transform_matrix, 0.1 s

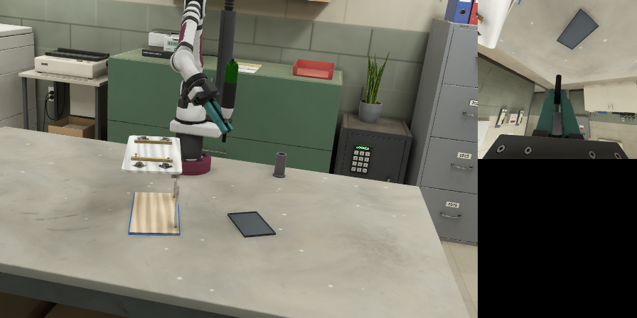R 409 210 286, 39 67 -63, -86 51 0, 11. Camera 1778 473 669, -94 -15 -32, -19 98 9
matrix: -0.322 -0.861 0.393 0.409 -0.545 0.508 0.667 0.210 -0.774 0.000 -0.633 0.286; gripper: 0.011

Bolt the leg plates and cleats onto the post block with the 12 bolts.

matrix: -0.327 -0.857 0.399 0.409 -0.542 0.516 0.664 0.209 -0.774 0.001 -0.633 0.287; gripper: 0.000
